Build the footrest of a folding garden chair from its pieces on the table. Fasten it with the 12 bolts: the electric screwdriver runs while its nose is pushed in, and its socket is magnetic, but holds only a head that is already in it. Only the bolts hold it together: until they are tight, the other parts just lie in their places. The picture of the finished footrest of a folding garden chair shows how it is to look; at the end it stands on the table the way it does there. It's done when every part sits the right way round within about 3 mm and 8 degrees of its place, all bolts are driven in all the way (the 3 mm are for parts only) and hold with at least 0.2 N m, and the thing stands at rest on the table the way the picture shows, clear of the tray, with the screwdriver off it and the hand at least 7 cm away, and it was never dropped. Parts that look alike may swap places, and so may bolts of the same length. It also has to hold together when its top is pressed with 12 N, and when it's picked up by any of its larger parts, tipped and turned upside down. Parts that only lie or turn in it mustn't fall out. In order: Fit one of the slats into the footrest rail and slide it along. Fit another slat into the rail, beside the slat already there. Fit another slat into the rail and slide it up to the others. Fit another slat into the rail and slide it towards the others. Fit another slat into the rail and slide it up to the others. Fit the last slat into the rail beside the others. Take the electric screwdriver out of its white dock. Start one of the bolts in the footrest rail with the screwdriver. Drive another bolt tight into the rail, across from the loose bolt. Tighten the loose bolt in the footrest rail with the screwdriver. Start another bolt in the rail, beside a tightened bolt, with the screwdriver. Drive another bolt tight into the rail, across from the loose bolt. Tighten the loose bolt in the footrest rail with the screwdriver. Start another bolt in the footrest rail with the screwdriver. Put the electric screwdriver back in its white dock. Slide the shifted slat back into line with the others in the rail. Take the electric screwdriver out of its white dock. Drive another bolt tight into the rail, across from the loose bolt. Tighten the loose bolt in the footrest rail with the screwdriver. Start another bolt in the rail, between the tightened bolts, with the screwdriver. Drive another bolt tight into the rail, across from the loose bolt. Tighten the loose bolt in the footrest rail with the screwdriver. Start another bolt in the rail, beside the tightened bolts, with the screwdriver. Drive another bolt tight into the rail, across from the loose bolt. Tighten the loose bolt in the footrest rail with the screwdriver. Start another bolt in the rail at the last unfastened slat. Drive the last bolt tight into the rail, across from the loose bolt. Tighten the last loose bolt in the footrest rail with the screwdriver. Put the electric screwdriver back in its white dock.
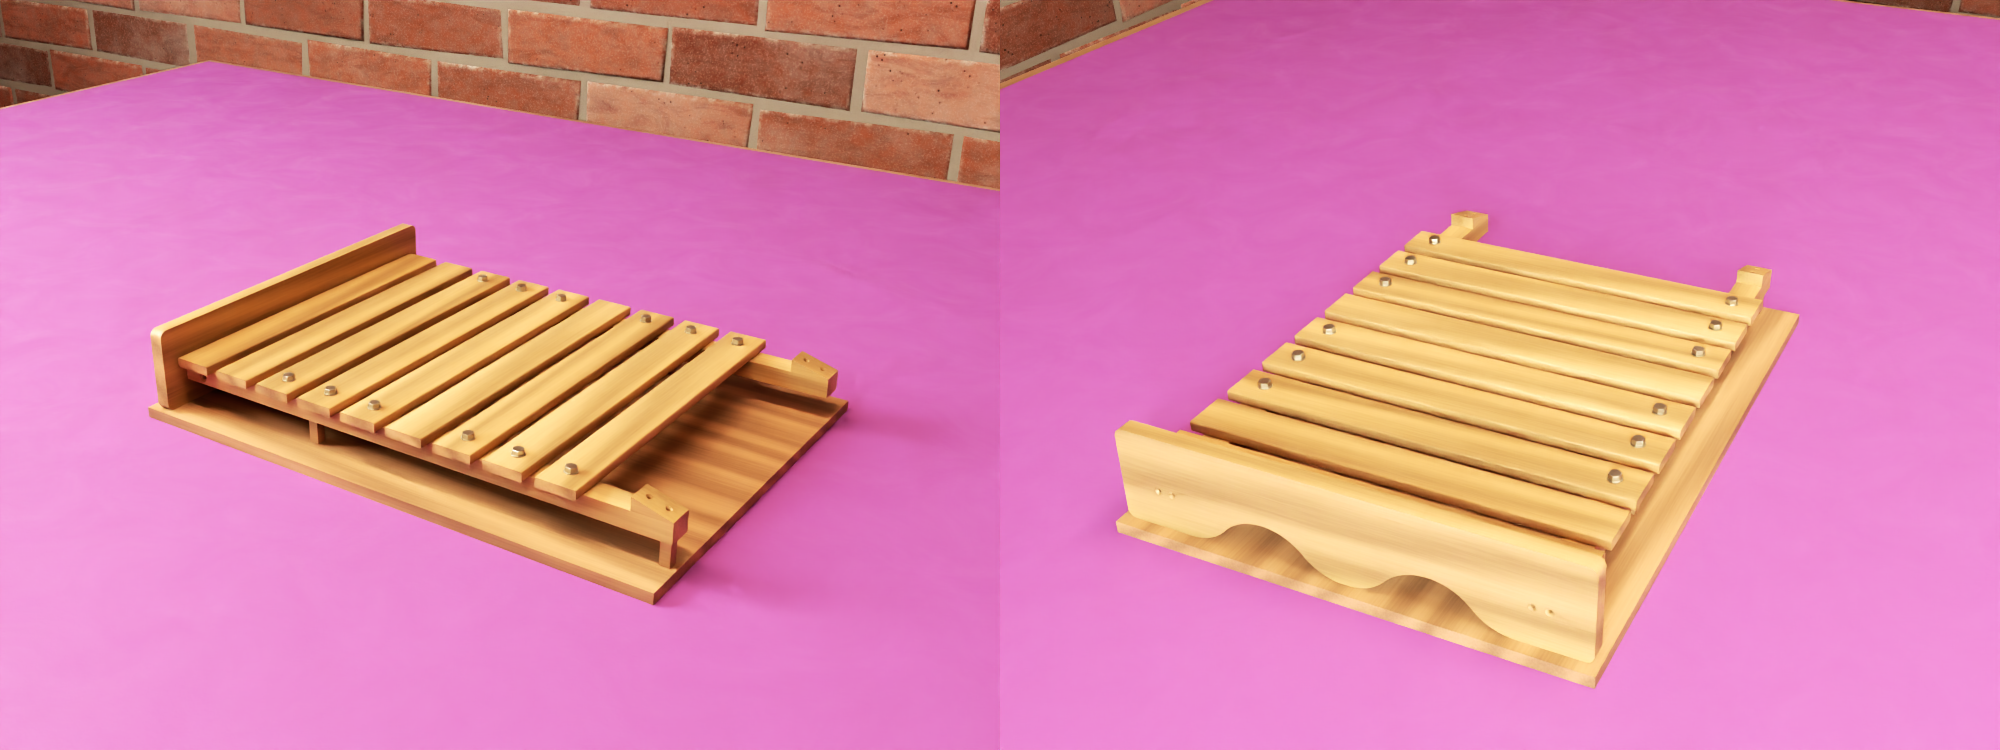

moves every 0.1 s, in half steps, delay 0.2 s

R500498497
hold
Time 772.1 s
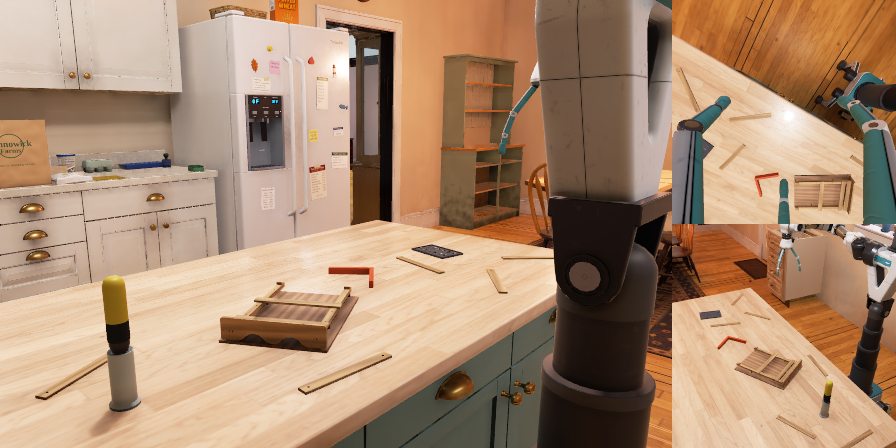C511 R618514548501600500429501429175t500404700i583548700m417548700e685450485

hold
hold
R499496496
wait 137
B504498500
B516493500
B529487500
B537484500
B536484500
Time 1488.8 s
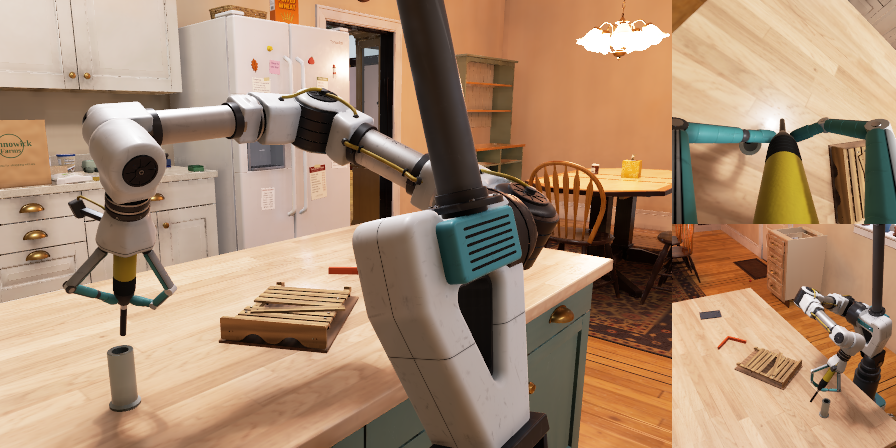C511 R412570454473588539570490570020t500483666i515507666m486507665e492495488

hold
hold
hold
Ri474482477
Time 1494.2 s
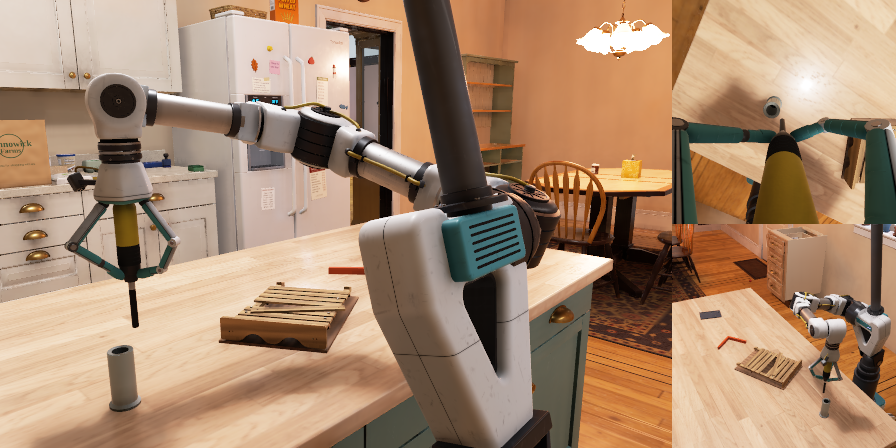C511 R418561446499600502568499573020t500483666i515507666m486508665e491503492

hold
hold
hold
hold
hold
hold
hold
hold
hold
hold
Rt500521486m519489486
hold
Ri474482477m519489485
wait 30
R499500496
R493506488
R486514480
R479518475
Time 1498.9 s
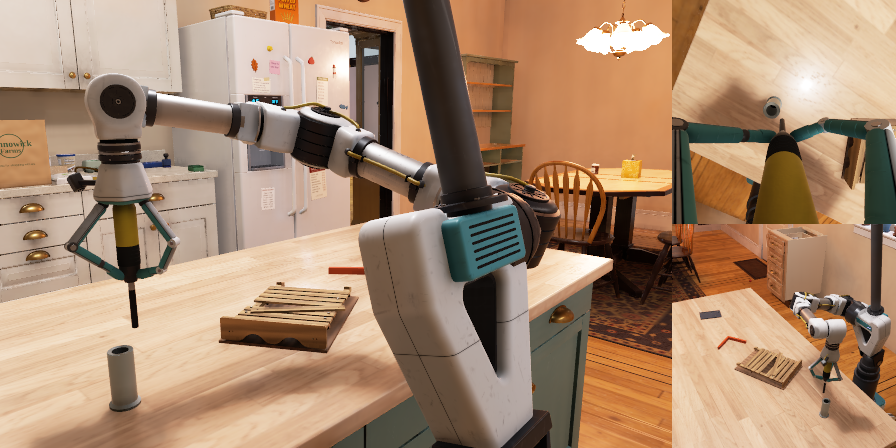C511 R417561445499600502568500573020t500483666i514507666m486507665e491503492

R478520477
R480522480
R485528482
R491540486
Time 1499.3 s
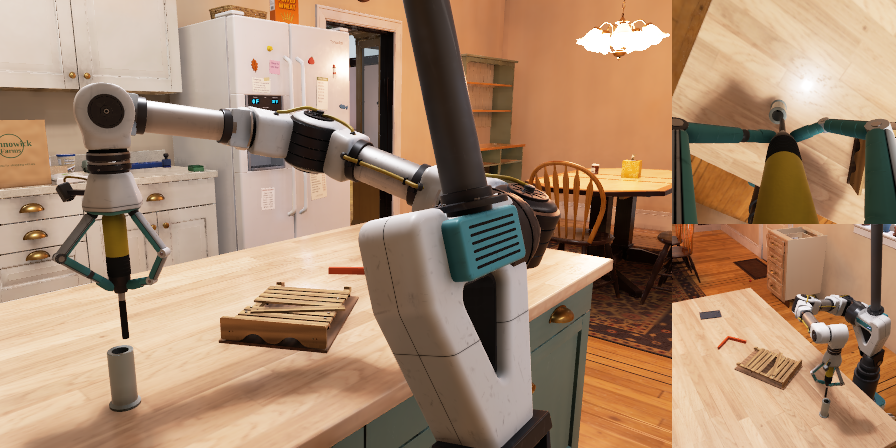C511 R414565442499600502568499573020t500483666i514507666m486507665e488505488

R497550490
R500556494
R502556499
R503556497
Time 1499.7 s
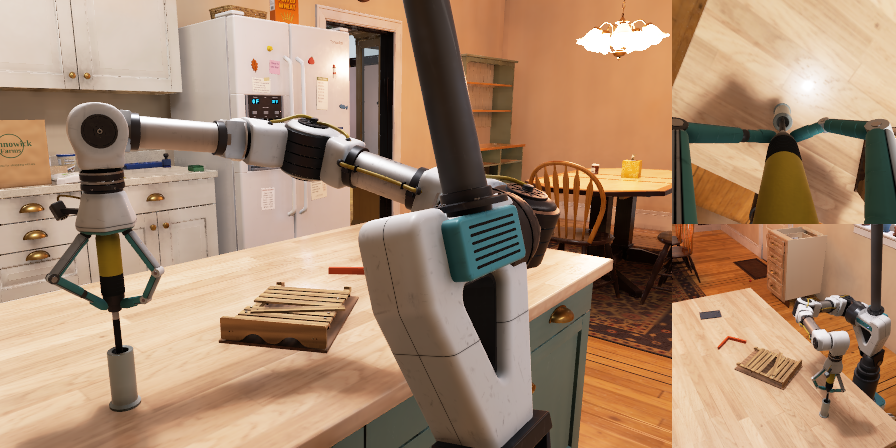C511 R413572440499600502568499573020t500483666i514507666m486507665e487508488

R503556497
R502550499
R502538499
R502520499
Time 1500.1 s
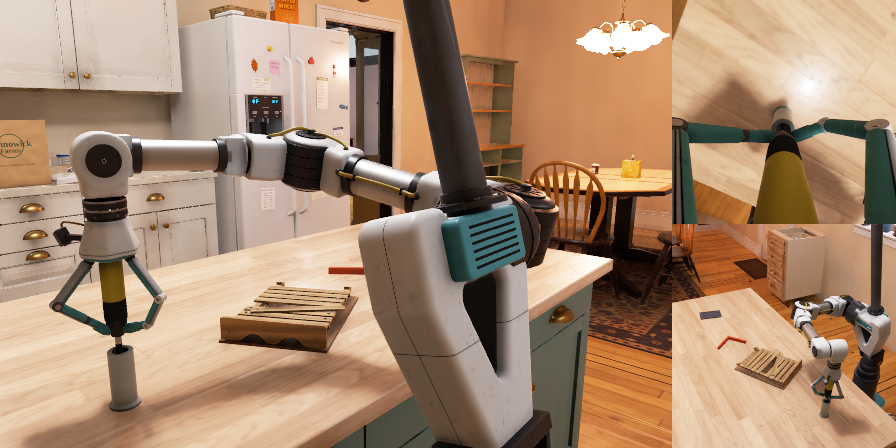C511 R413584440499600502568499573020t500483666i514507666m486507665e486515490

hold
hold
hold
hold
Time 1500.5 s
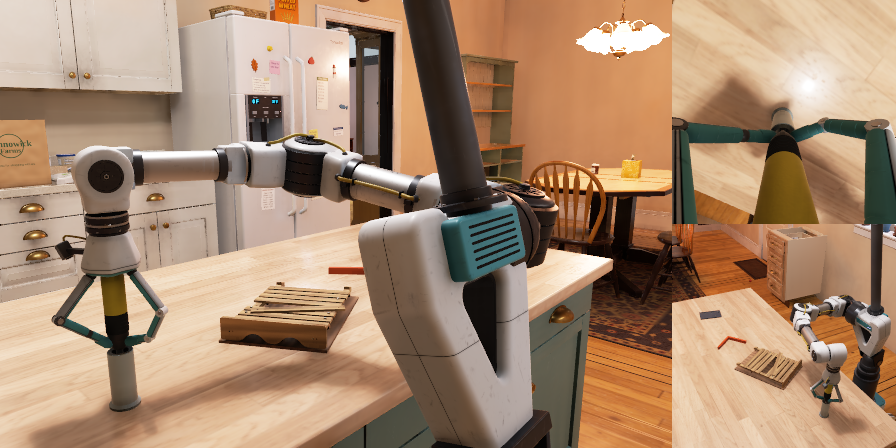C511 R413587441499600502568499573020t500483666i514507666m486507665e486516491

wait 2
R500500497
R500504497
R500508497
R502510499
R502508499
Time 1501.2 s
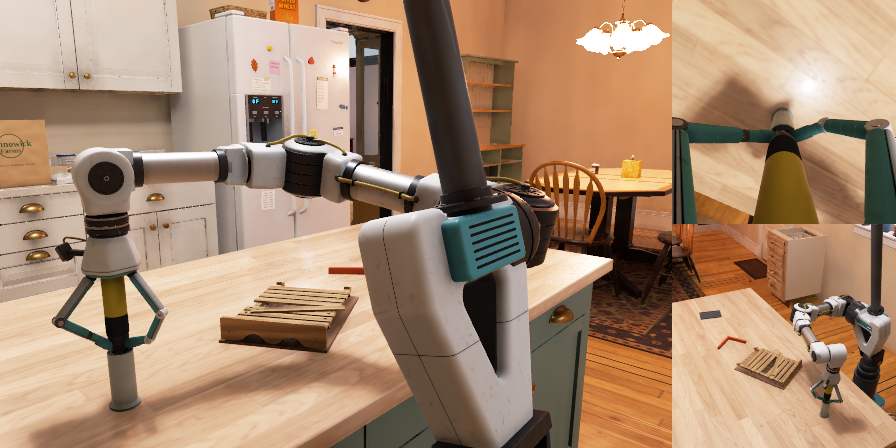C511 R413588440499600502568499573020t500483666i514507666m486507665e486517491

R500508497
R500506497
R500496497t500520487i475482478
hold
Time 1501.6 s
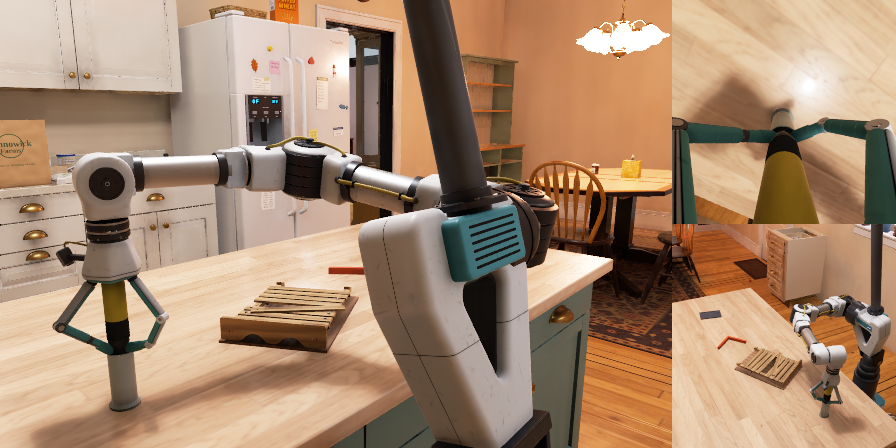C511 R413589440498600502568500573020t500483665i515508666m486508665e486518491

hold
Rt500521486
hold
hold
hold
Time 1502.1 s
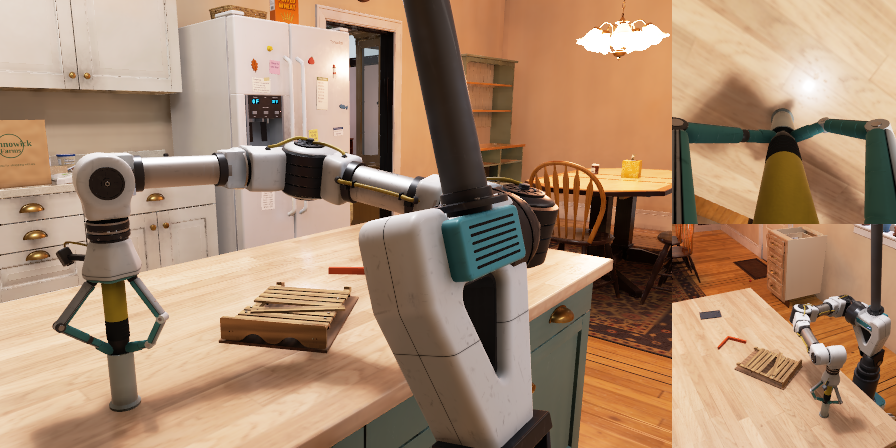C511 R413589440499600502568500573020t500483666i515507666m486507665e486518491

R500498497t500512493i484489489m511493493
Rt500501500i498499500m502499500
Rt500499500i500500501m500501500
Rt500499500i501500500m499501500
Rt500498499i501500499
hold
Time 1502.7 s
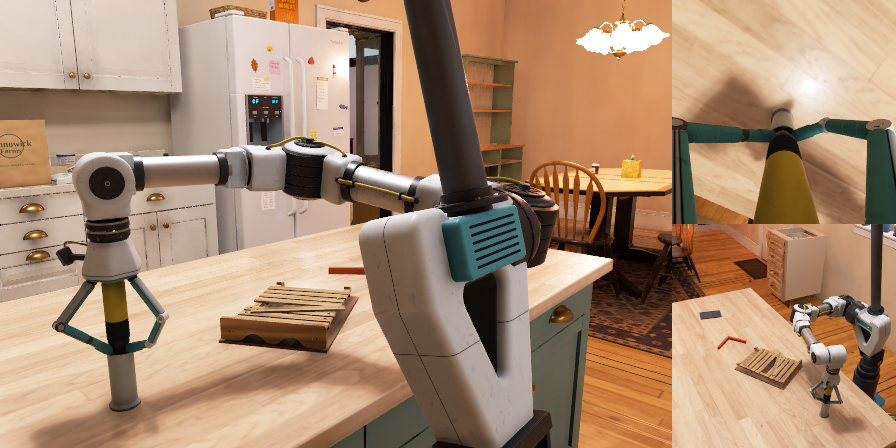C511 R413589441499600502568500573023t500482666i516509667m485508667e486517491

Rt500495500i504502499m496502499
Rt500489503i509505499m489506500
Rt500487503i509506499m488507500
Rt500494501i505503501m494504501
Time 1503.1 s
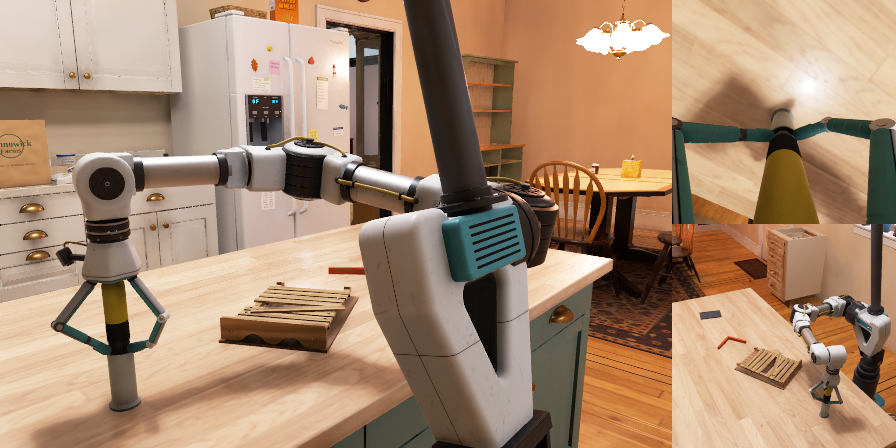C511 R413589440499600502568500573031t500477666i519511667m482510666e486518491

Rt500501499i501501501m500500501
hold
R500494497
R500484497
R500472497
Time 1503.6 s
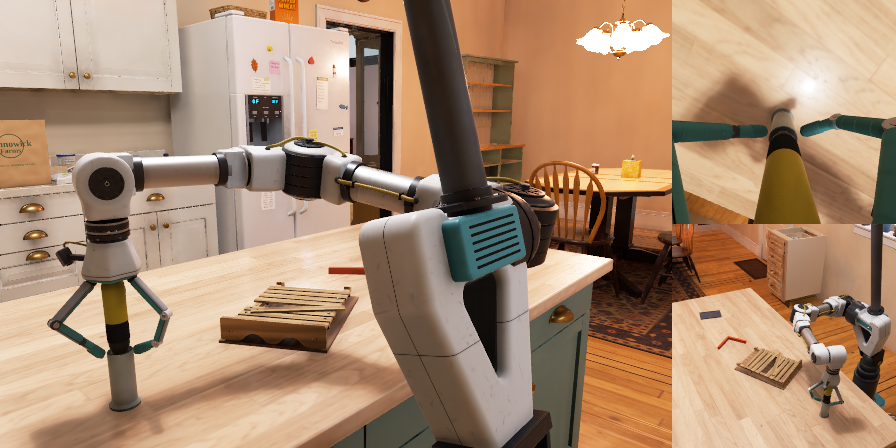C511 R413589440499600502568499573047t500470667i526515667m474515667e486518491

R500466497
R500454497
R499438498
R497418497
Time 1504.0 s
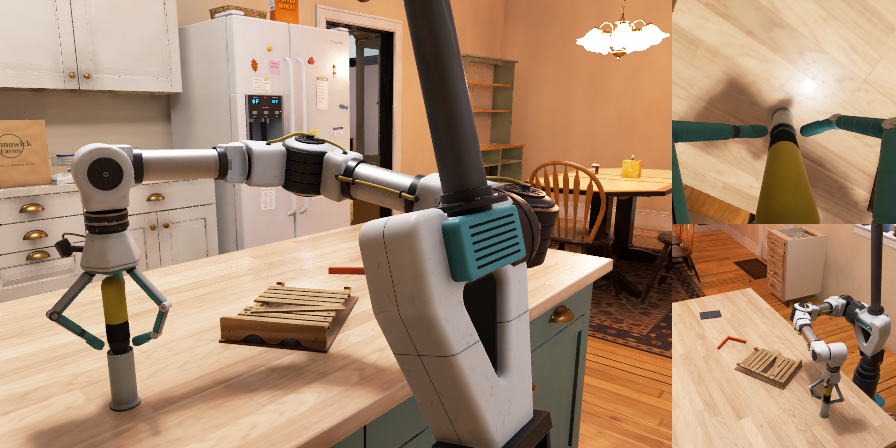C511 R413585440499600502568499573047t500470667i526515667m474515668e486516490

R499404496
R500396494
R502392496
R503392497
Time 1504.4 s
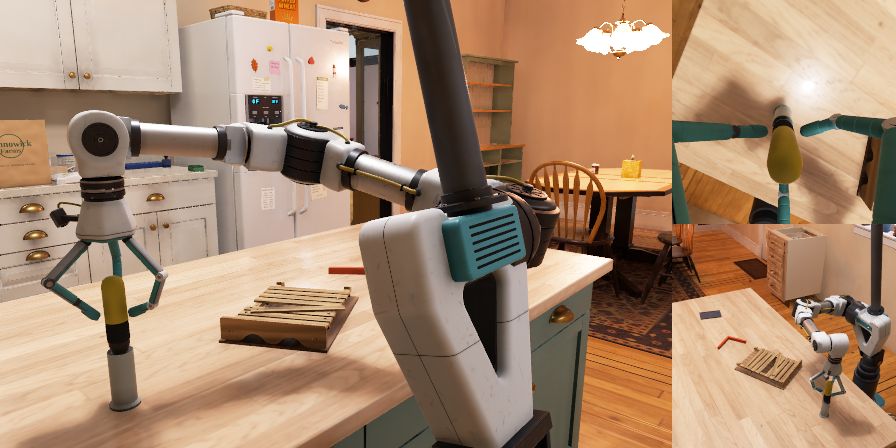C511 R412569440499600502568500573047t500470667i526515667m474515668e486508488

R503394497
R503406497
R503428497
R502454499
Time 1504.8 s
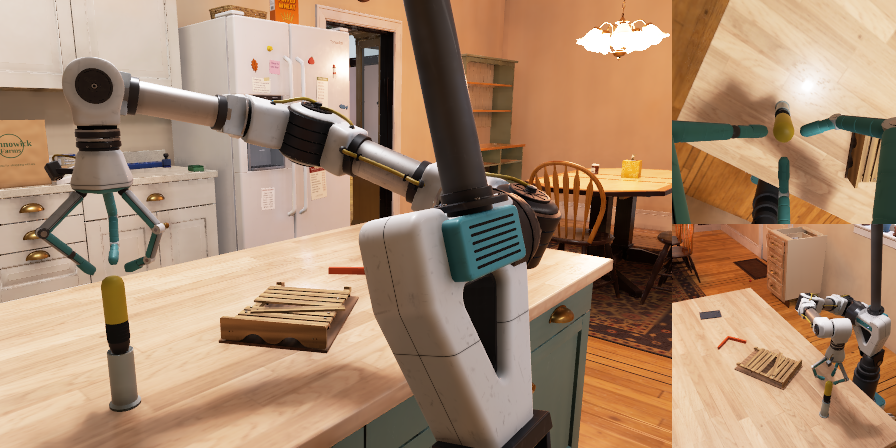C511 R412552440498600502568500573047t500470667i526515667m474515668e487499484

R499476498
hold
hold
hold
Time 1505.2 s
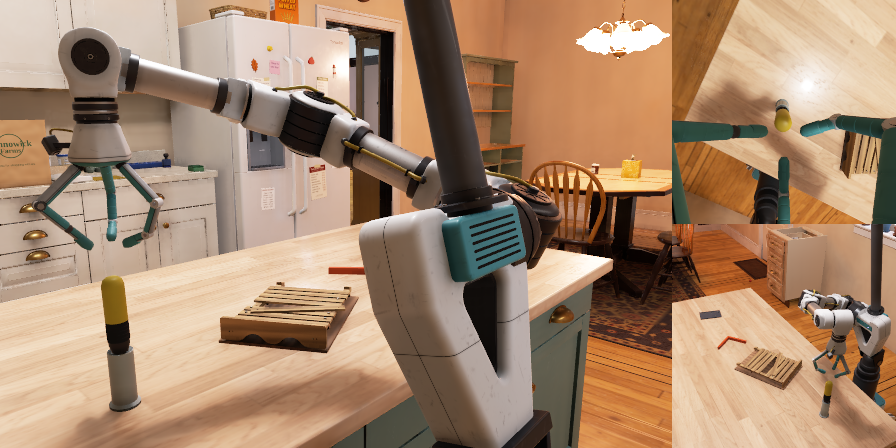C511 R412546440499600502568499573047t500470667i526515667m474515668e488497481

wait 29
R508498506
R521498522
R539498546
R558498569e554486574
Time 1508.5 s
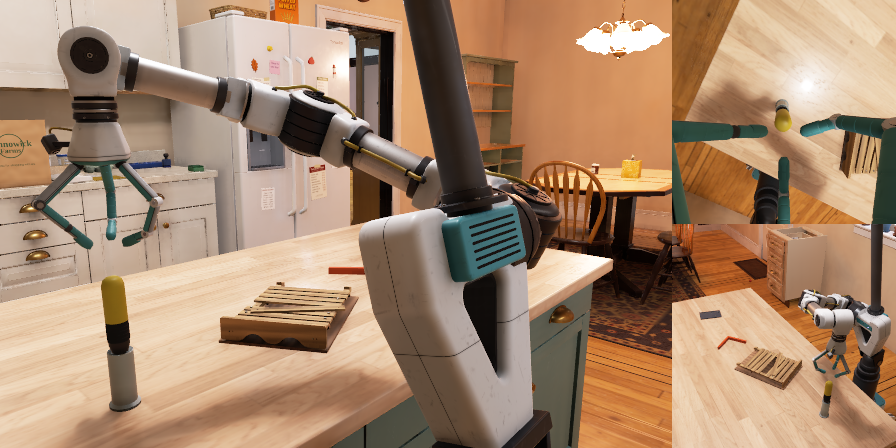C511 R413546441499600502568499573047t500470667i526515667m474515668e489496483

R572500586
R581502594e580488592
R581516594500496500500
R577536592500488497500
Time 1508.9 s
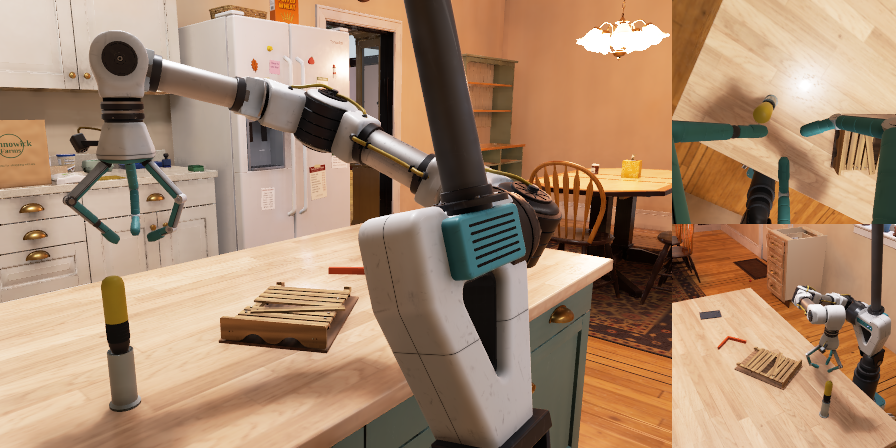C511 R422546453498600502568500573047t500470667i526515667m474515668e499494497

R576554585500478497500t500501500i499499500m501499500
R574562582499470496500t500505498i494497498m506497498
R571566582499468498500t500511495i488493494m512493494
R569568583499466498500t500517492i481489490m519489490
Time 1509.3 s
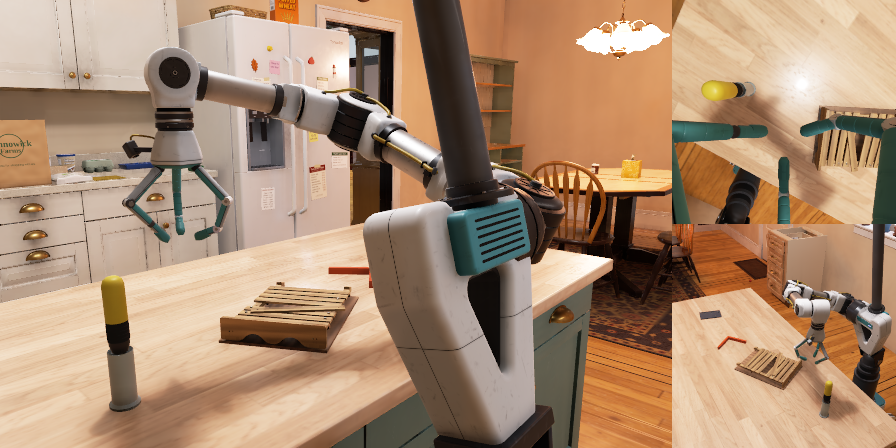C511 R435553469498600502562500578045t500471667i526514667m475514667e513499512

R569570583499464498500t500512495i487493494m513493494
R569570583499464498500t500493505i508505506m492505506
R570570580499464498500t500488508i513508509m486508509
R568572578499466498500
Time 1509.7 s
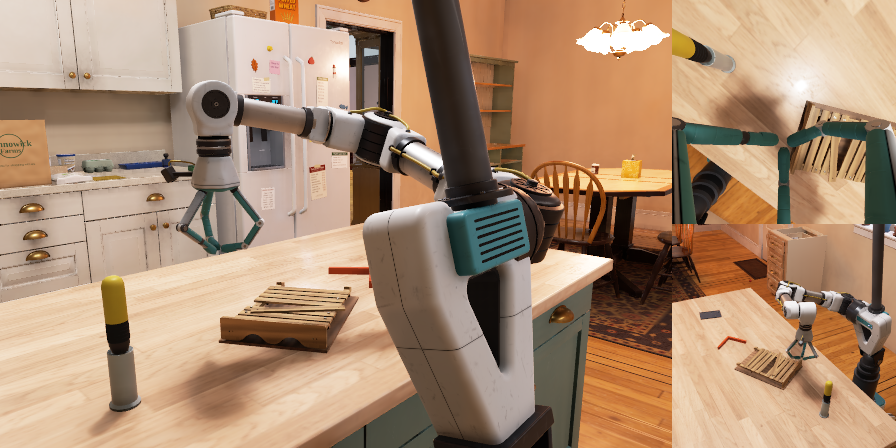C511 R447564483498600501545500589007t500487660i508505659m493504659e527509524

R569572576500466497500e586548543
R568570578500464497500
R568570581500464497500
R568568584499464498500
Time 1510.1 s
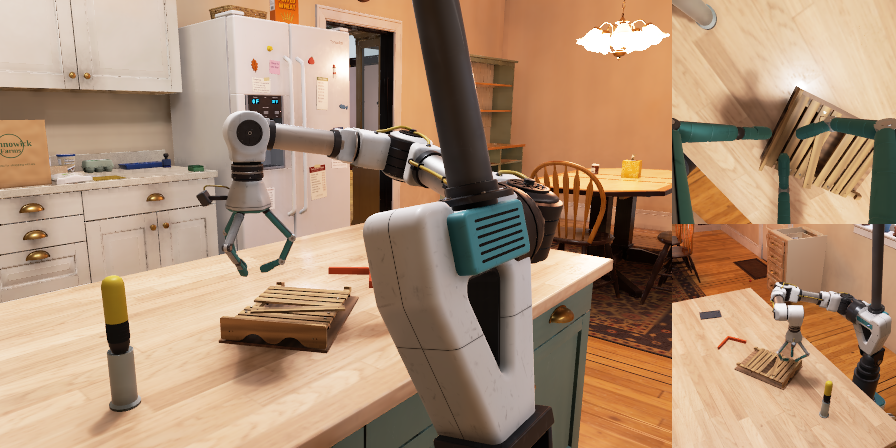C511 R459577497499600500526501597036t500476668i521512667m479512668e542517532

R567566580500468500500
R563562575500472500500
R554554564502478499500
R542542551502484499500
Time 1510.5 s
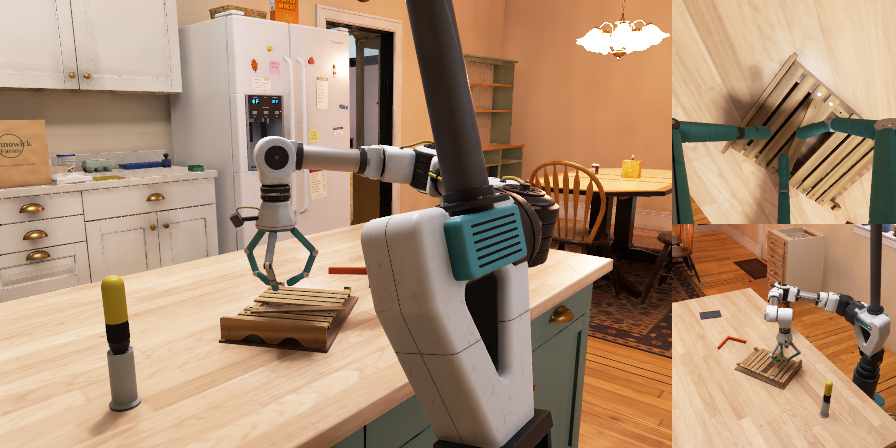C511 R470589511499600499506501600036t500475668i521512667m479512668e557525536

R527526535502490499500e537510503
hold
R505504506
hold
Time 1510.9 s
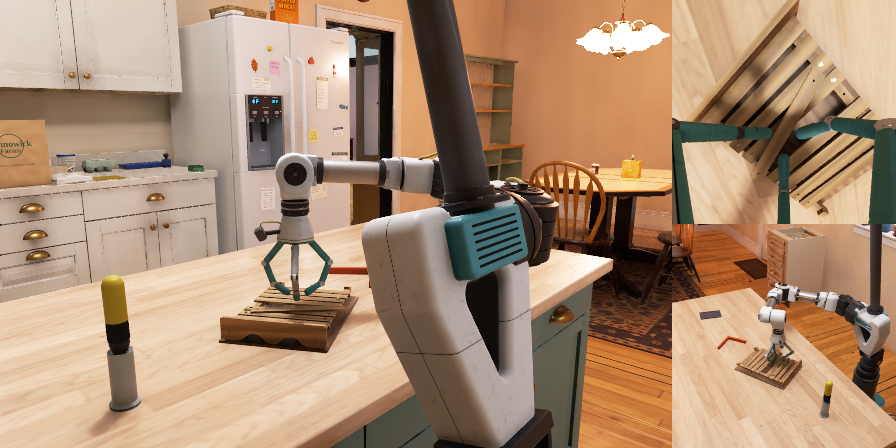C511 R477596519500600499497501600036t500475668i521512667m479512668e564528537

hold
hold
hold
hold
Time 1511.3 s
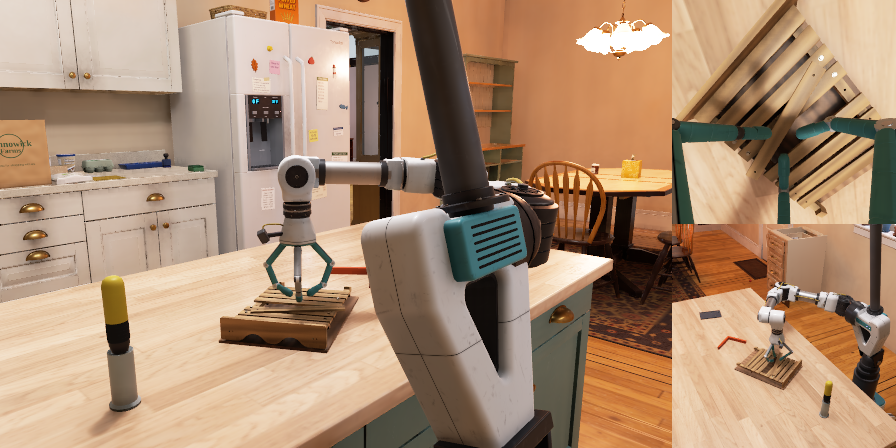C511 R477596520500600500496500600036t500475668i521512667m479512668e565527537

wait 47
R499504498
R497512497
R496522495
R496524495
R496524495
R497518497
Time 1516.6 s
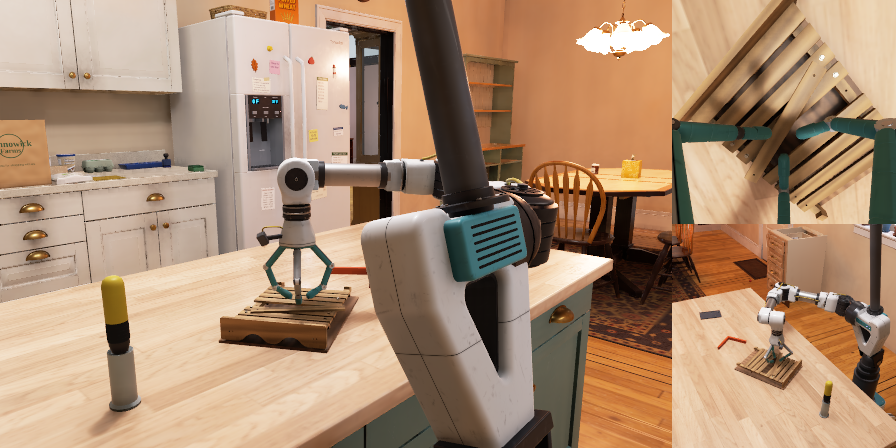C511 R477599520500600500496500600036t500475668i521512667m479512668e564529537

R497512497
R500506497
hold
hold
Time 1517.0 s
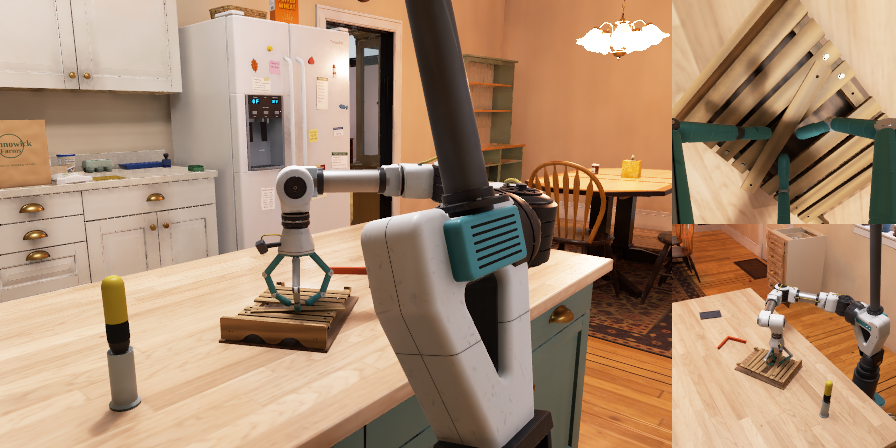C511 R477602520500600499496501600036t500475668i521512667m479512668e564530537

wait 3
Rt500505500i496497500m505498500
hold
Rt500505500i496497500m504497500
Rt500501500i499500500m500499500
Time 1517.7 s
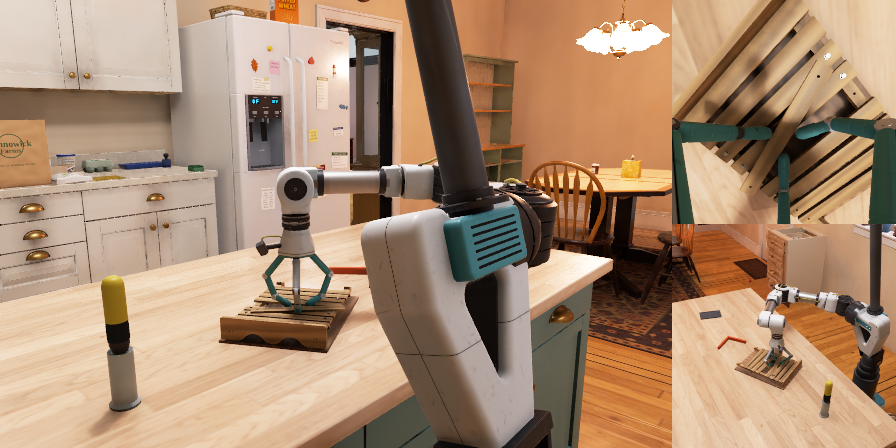C511 R477603520500600500496500600031t500478668i519511667m481511668e564530537

R499498498500498500500t500503498i497498498m503497498
Rt500504497m504497497
Rt500504498i496497498
R500498497
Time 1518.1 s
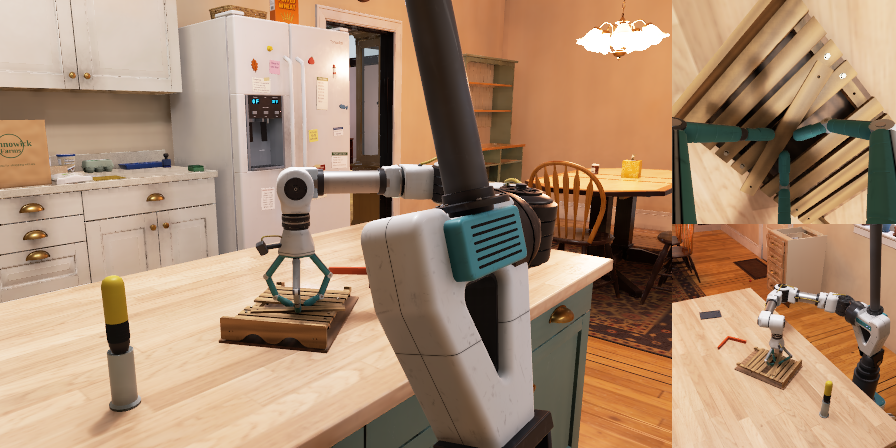C511 R477603520500600499496501600027t500480668i517510667m483510668e564530537

hold
Rt500503499m501497500
Rm502497499
hold
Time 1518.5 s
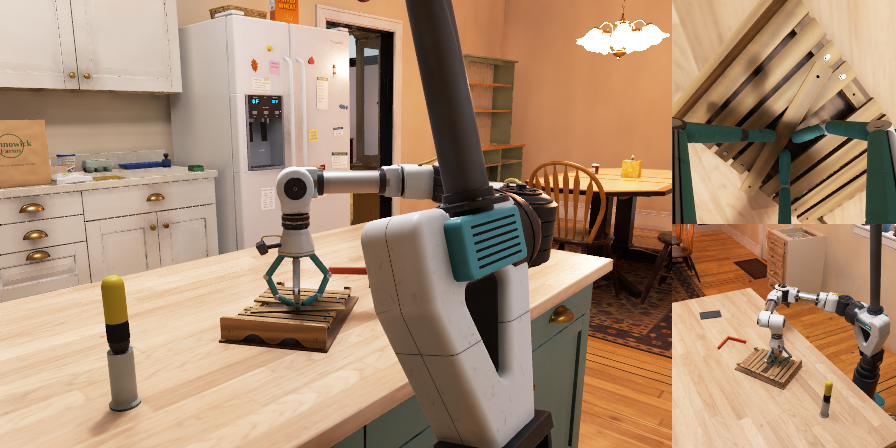C511 R476602520500600499495501600022t500481666i514510666m486510666e564530537

hold
Rt500504499
hold
hold
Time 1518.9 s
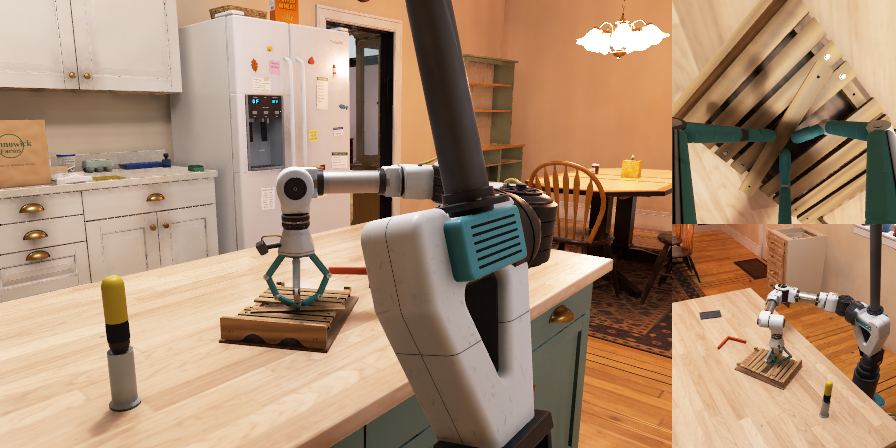C511 R477602520500600499495501600021t500481666i514509666m487509666e564530537

hold
R500498497
R500490497
R499482498
R499476498
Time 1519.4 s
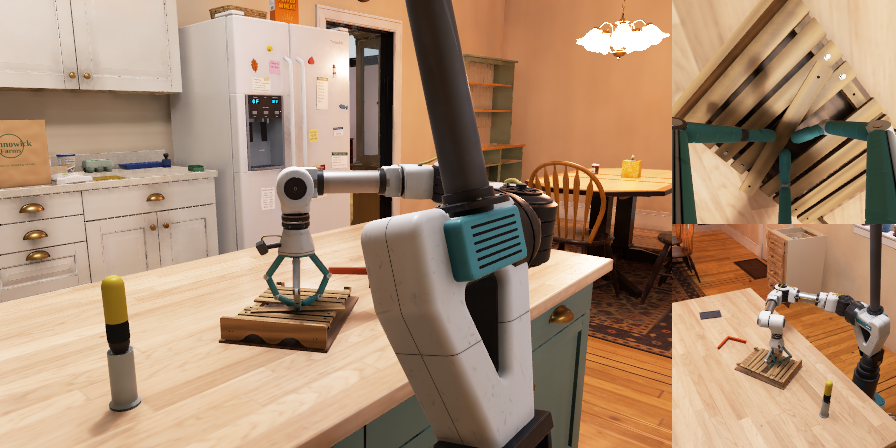C511 R477602520500600499495501600021t500482667i513509666m487509666e564530537

R500476497
R500482497
R500490497m501498500
hold
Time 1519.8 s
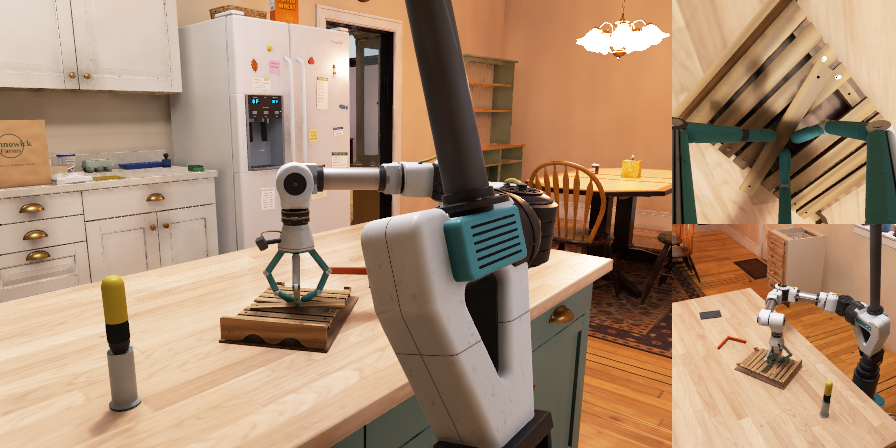C511 R476599520500600499495501600021t500482667i513509666m487509666e564529537

hold
hold
hold
hold
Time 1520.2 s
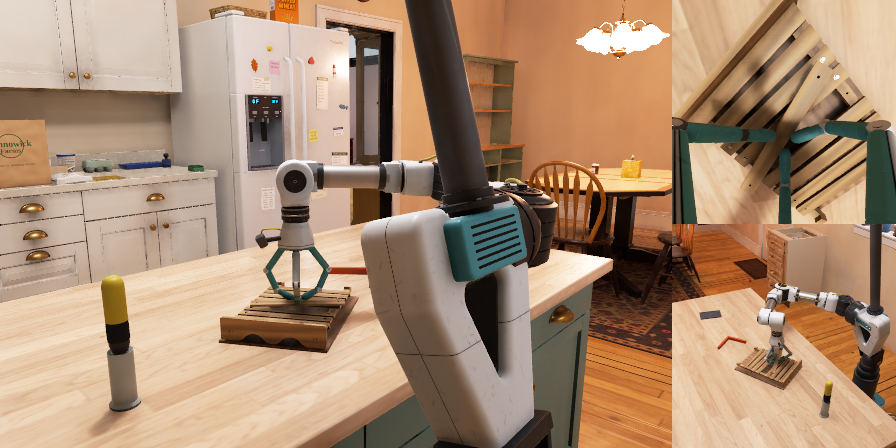C511 R476599520500600499495501600021t500482667i513509666m487509666e564529537

Rm501497499
hold
Rt500504498
hold
hold
hold
Ri499498500
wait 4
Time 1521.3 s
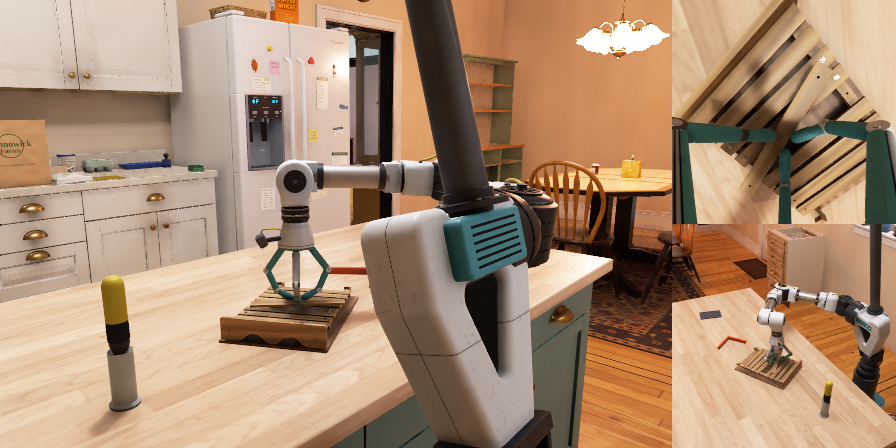C511 R476599520500600499495501600021t500482667i513509667m487509666e564529537

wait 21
R498498504500508500500
R495500512500516500500
R491504521500528500500
R488506529500538500500
R489508527500538500500
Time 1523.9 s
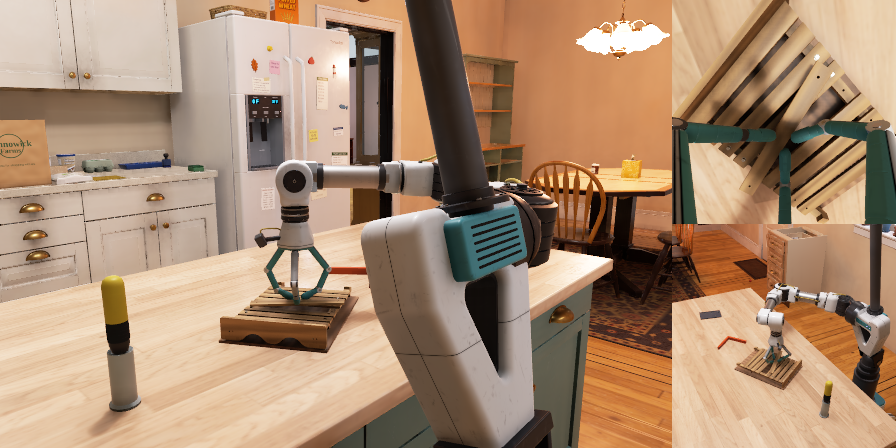C511 R476599521500600499501501600021t500482667i513509667m487509666e564529537

R491508521501532502500
R496508511501520502500m500497499
R498508504
R498510501i500497499m500497500
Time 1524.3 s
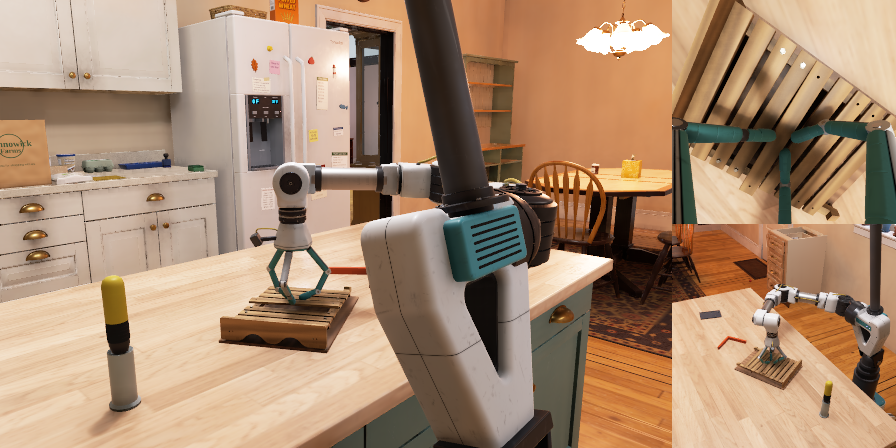C511 R474601526500600499522501597021t500482667i513509667m487509666e563530537

R500512500t500505497
R499510498
hold
R500500497
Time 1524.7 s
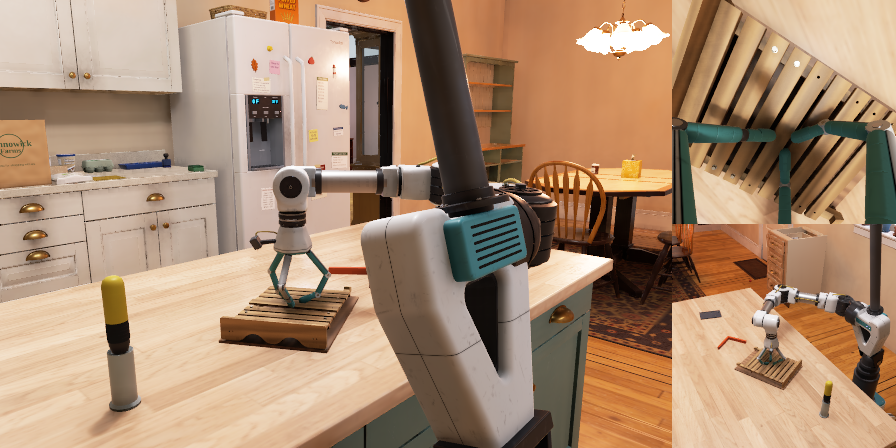C511 R474603527500600499524501597021t500482667i513509667m487509667e563531537

hold
Rt500504498
Rt500502500i498499499m502498498
Ri497500500m503499499
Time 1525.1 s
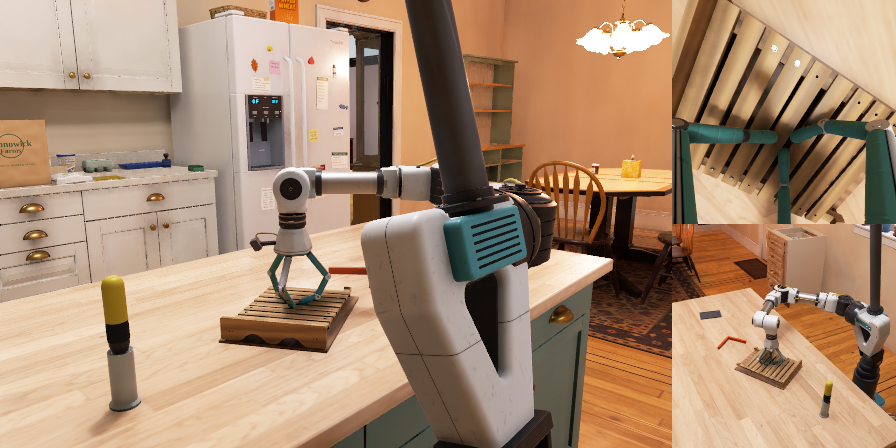C511 R474604527500600499524501597017t500486664i514507666m487507666e563531537

Rt500501501
Rt500498502i502501502m498502502
Rt500498502
hold
Rt500498502
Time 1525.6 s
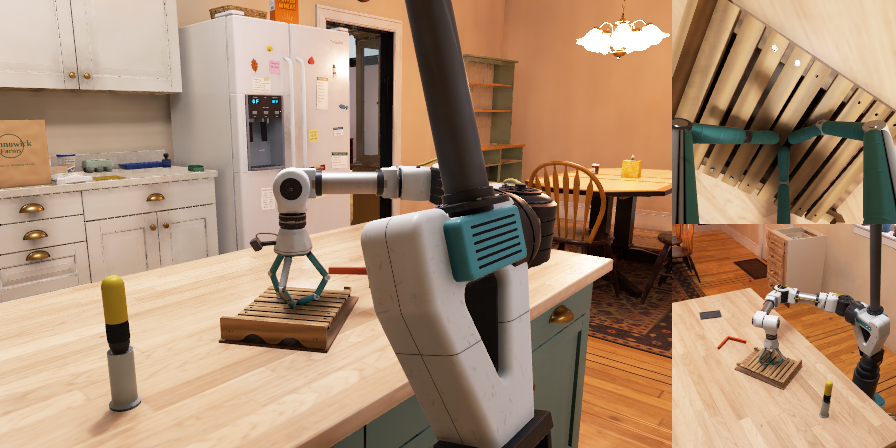C511 R474603527499600499524501597016t500486666i512507667m488507666e563531537

hold
Rt500498502
hold
R500500500
R500498497
Rt500498501
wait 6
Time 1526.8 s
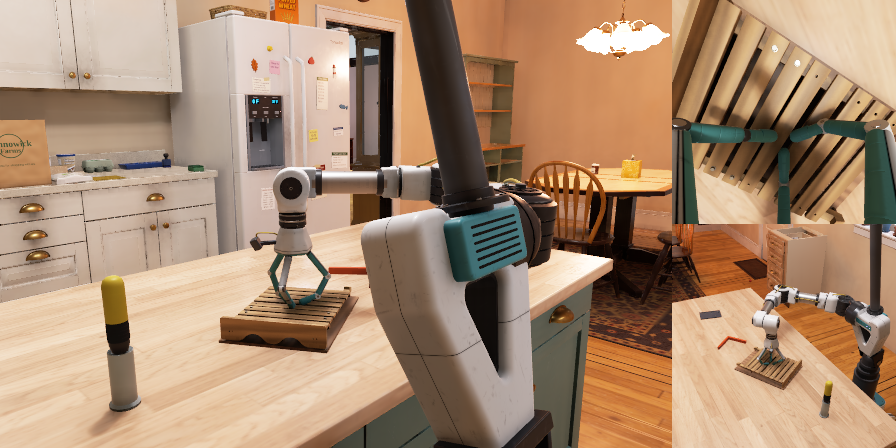C511 R474603527499600499524501597019t500483668i514508667m486508667e563531537

Rt500500501
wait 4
R501498502
hold
R501498504t500501500
hold
hold
hold
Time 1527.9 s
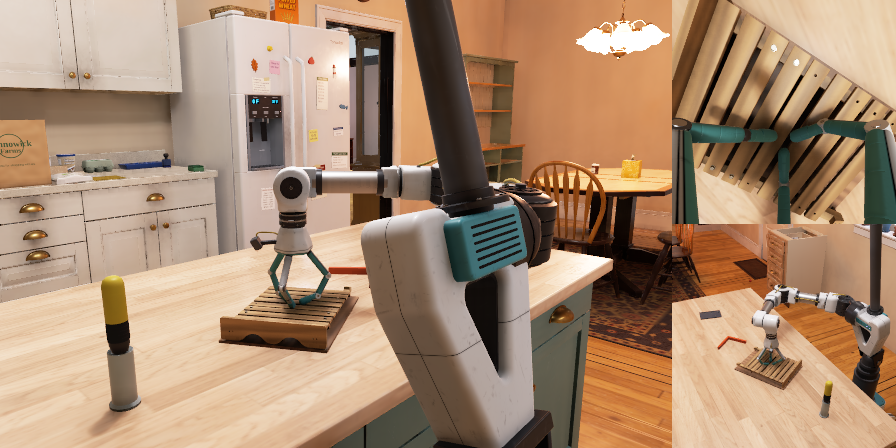C511 R474603527499600499524501597019t500484668i514508667m486508667e563531537

hold
hold
hold
Rt500499499
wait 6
R500498500
R500498503
hold
Rt500500501
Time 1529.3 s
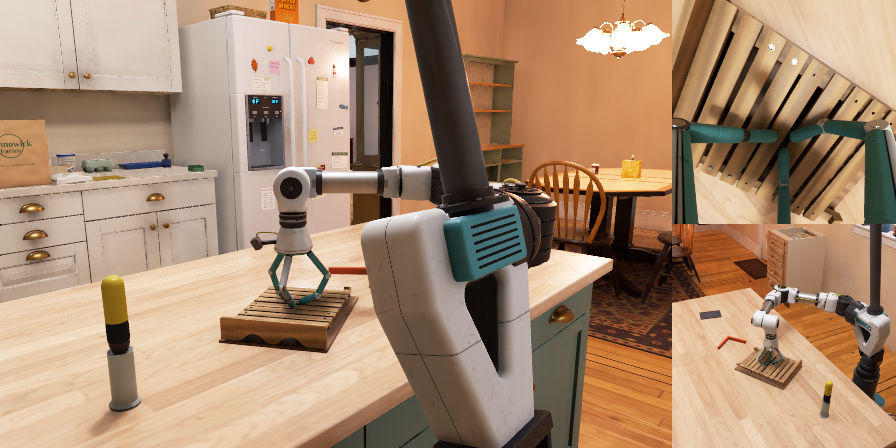C511 R474603528499600499524501597019t500484667i514508667m486508667e563531537

hold
hold
hold
R500498497
hold
Rt500501500
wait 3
Rt500499500
hold
R502498499
R501498502
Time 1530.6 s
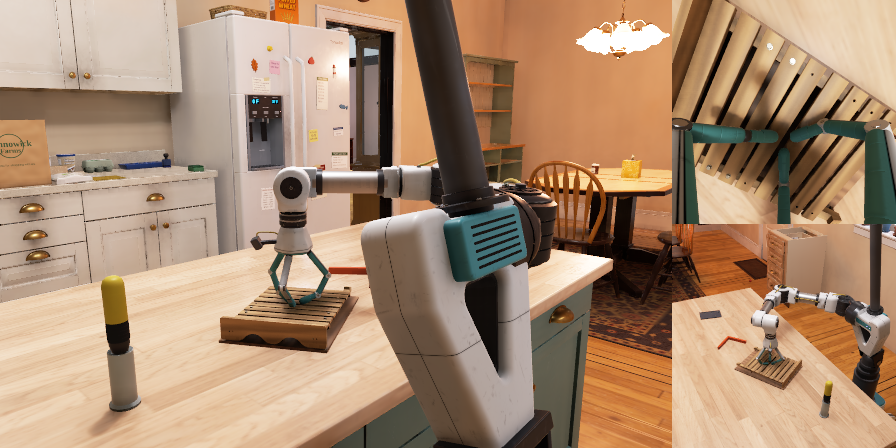C511 R474603528500600499524501597019t500484667i514508667m486508667e563531537

hold
hold
R500498500
hold
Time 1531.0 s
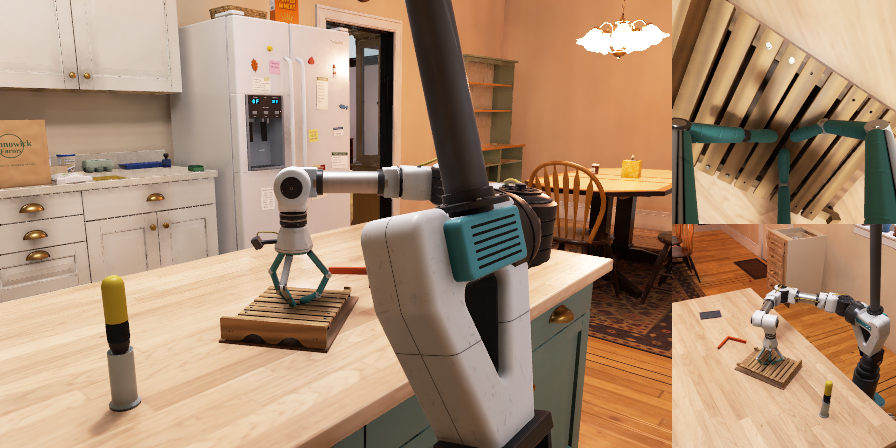C511 R474603529499600499524501597019t500484667i514508667m486508667e563531537

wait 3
Ri501501500m499501500
Rt500499500
hold
hold
R500496497t500499501
hold
R500492497t500498501i501500500m499500500
R500490497
R500484497t500497500i503501500m498501500
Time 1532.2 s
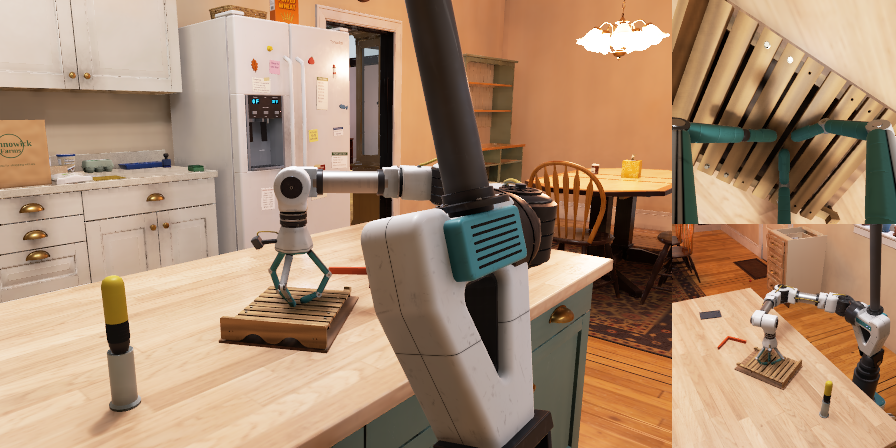C511 R474603529500600499524501597022t500482668i515509667m485509667e563531537

R502480496t500498500i502501500m498501500
R502476496t500498499i503502500m497502500
R500474497
R499476498t500499500i501501500
